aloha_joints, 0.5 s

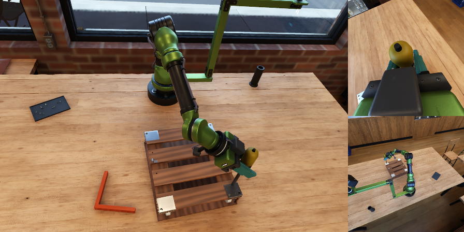R joints 17 38 28 82 29 61 -114, 537 187 207, 21 79 -57, 97 -26 0, 40. Camera 837 -120 778, -66 14 -74, 12 99 8
[0.289, 0.672, 0.486, 1.432, 0.510, 1.061, -1.988, 0.43]

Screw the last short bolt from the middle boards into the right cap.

[0.287, 0.672, 0.484, 1.431, 0.507, 1.062, -1.986, 0.26]
